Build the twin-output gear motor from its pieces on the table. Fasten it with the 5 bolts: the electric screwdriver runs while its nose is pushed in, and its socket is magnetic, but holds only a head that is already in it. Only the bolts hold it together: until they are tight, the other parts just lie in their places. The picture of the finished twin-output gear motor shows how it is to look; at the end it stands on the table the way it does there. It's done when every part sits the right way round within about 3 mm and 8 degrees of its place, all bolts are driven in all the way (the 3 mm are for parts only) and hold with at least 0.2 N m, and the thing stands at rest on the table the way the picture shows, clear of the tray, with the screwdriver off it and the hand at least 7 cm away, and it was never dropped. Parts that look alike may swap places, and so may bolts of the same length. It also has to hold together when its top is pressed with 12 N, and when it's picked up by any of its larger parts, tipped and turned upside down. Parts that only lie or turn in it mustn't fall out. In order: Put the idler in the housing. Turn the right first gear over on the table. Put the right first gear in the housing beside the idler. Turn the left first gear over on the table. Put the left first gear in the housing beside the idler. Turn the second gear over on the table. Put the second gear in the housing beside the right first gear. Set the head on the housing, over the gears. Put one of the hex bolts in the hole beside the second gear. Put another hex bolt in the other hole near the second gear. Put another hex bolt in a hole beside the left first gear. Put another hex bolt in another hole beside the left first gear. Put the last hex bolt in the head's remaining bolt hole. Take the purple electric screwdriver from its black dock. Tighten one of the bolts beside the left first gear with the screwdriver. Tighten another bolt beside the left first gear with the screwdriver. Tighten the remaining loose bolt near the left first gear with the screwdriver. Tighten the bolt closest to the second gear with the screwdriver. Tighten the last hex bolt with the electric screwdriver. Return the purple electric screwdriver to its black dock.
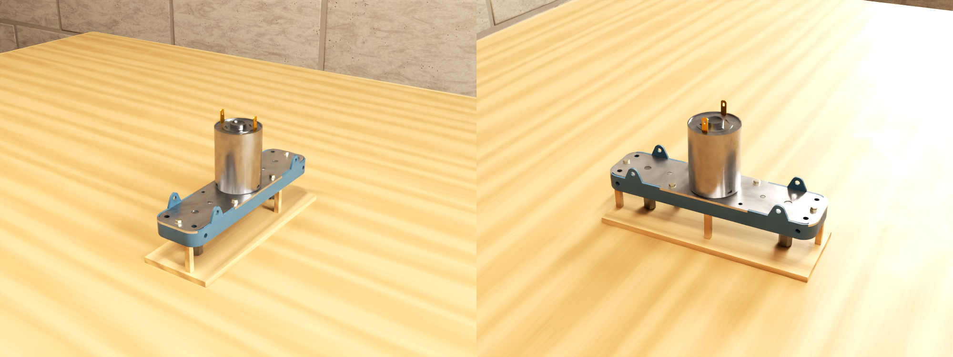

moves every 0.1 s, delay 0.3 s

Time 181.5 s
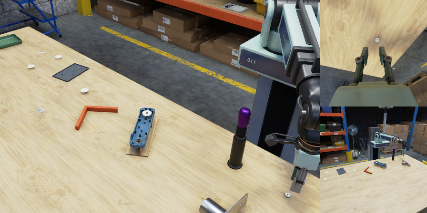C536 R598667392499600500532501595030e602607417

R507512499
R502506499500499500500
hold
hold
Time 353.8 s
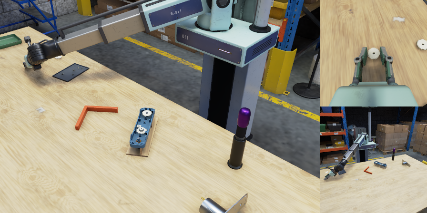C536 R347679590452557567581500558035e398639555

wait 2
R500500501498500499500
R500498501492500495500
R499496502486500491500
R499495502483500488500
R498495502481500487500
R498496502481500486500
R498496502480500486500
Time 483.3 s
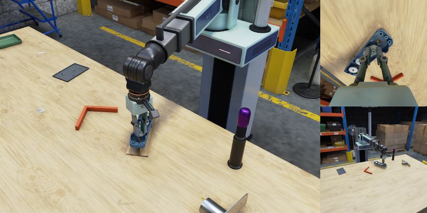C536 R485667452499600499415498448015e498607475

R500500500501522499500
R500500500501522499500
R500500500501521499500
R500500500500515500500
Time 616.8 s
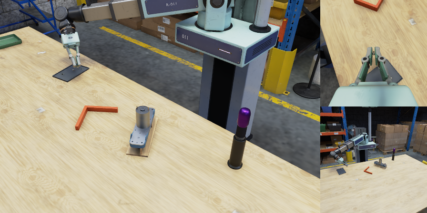C536 R412660558528570434408500461006e420616592

R542474451513490508500
R542478450513490508500
R542482449513490509500
R542485449513489510500
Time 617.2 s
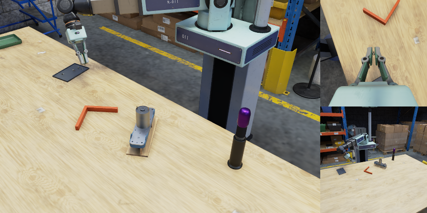C536 R427647539528583451414500449006e437597566

R542485449513489510500
R541485449512489511500
R540485449512489511500
R541486448512489511500
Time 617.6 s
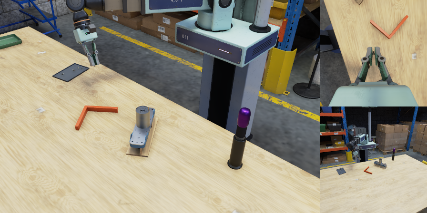C536 R441641522524592469421500439006e454588543

R543487447512490512500
R543490447511490512500
R542493447510490513500
R541498447510489513500
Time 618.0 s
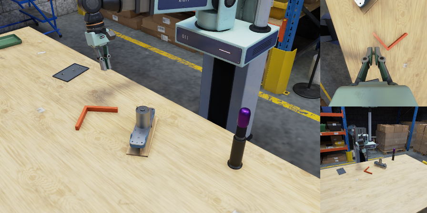C536 R453637506516597484428500430006e466583527

R540503446510489513500
R542508446510489513500
R542512447509489513500
R542515448508490514500
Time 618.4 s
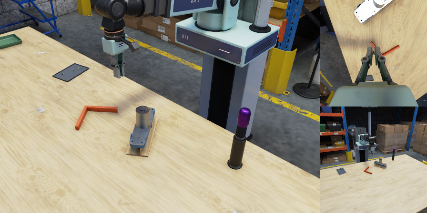C536 R468634488502600499437500422006e484580506

R541517450508490514500
R537522455507491513500
R532528461505492511500
R521534472503494508500
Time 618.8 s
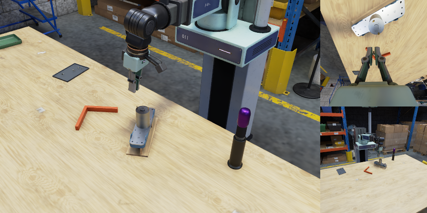C536 R482637469485598510448501415006e503583485

R511537484502496505500
R502532494
R498523499
R497513501
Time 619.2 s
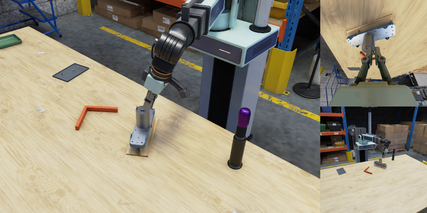C536 R493646455470594515456500410006e518592470

hold
R499502500
hold
hold
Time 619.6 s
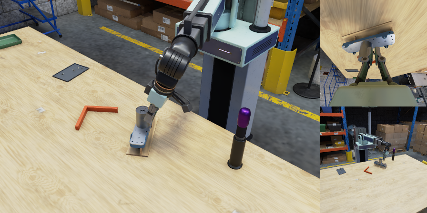C536 R493655454468594515457500410006e519600469

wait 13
R500501500
R500505500
R500512500
R501519500
R501525500
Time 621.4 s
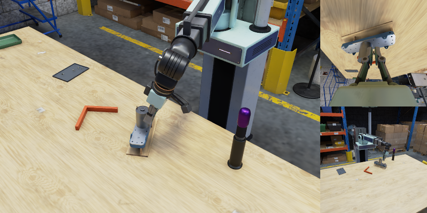C536 R493656454468594515457500410006e519601469

R501523500
R500518500
R500510500
hold
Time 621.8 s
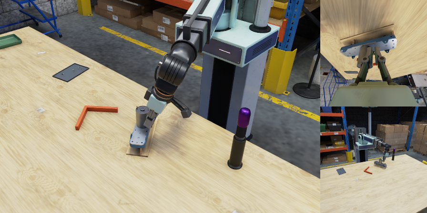C536 R493662454468594515457500410006e519605469

hold
hold
hold
hold
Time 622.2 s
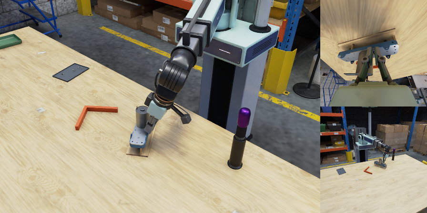C536 R493666454468594515457500410006e519609469

hold
R500501500
R500502500499500499500
R500503500
R500503500
R500504500499500500500
R500504500
R500500500500500500500
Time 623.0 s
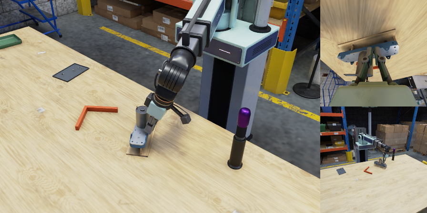C536 R493667454469594514457500410006e519609469

hold
hold
hold
hold
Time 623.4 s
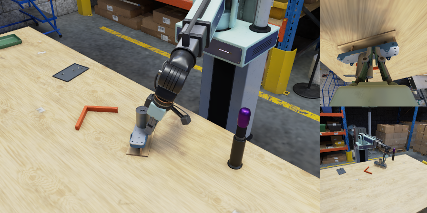C536 R493667454469594514457499410006e519610469

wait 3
R500501500
R500502500
hold
R500502500
hold
R500502500
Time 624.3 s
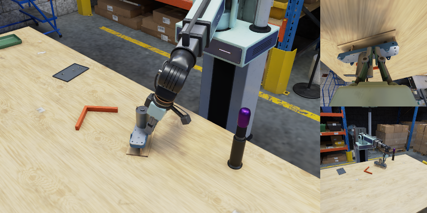C536 R493667454469594514457499410006e519610469

hold
R500502500
hold
hold
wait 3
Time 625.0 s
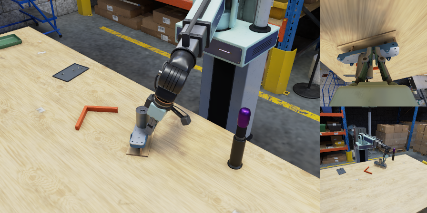C536 R493668454469594514457499410006e519610469

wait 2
R500502499
R499502499
R498501500
R499502501
hold
R499501501
hold
R500502502
R501502502
R501501501
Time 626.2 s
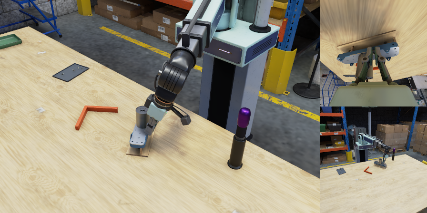C536 R493668454469594514458499409006e519610469

hold
R501502500
hold
R502501499
R501501499
R500502498
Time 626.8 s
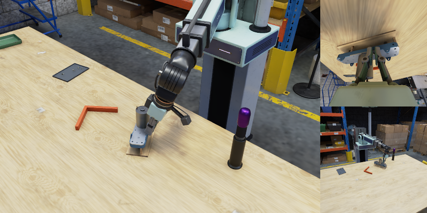C536 R493668454469594514457499409006e519610469

R499502498
R499501498
hold
R498502498
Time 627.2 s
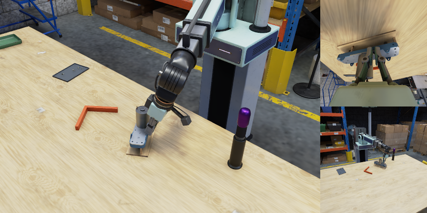C536 R493668454469594514457500410006e519610469

R497502498
R496502499
hold
R497501500
R498502500
